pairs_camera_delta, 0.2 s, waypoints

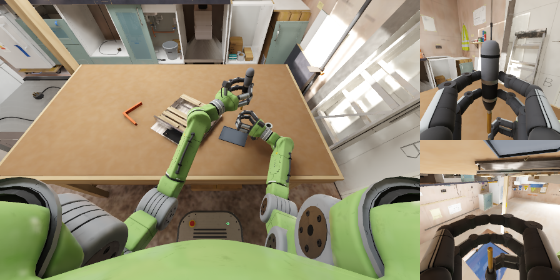R 144 -122 741, -77 -58 26, -64 66 -40, 0, tips 18 -7 130, 18 6 130, -18 7 130, -18 -6 130. L 145 -213 584, 73 -59 34, 68 63 -38, 23, tips 19 19 146, 18 -20 146, -18 -20 146, -18 19 145. Base. Head 0 58. Camera 1445, 0 -53 -85

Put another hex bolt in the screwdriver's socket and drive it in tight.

R: position x=+0 y=+0 z=+1 grip=+1 thumb thumb_x=+0 thumb_y=+3 thumb_z=-2 index index_x=+0 index_y=-4 index_z=-2 middle middle_x=+0 middle_y=-5 middle_z=-3 ring ring_x=+0 ring_y=+5 ring_z=-3 | L: position x=+0 y=+0 z=-1 rotation rx=-0.3 ry=+0.2 rz=+0.0 grip=-14 thumb thumb_x=-1 thumb_y=-30 thumb_z=-16 index index_x=+1 index_y=+44 index_z=-28 middle middle_x=+1 middle_y=+44 middle_z=-28 ring ring_x=+1 ring_y=-41 ring_z=-25 | base forward=+0 left=-1 turn_left=+0.0 | head pan=+0.4 tilt=+0.1
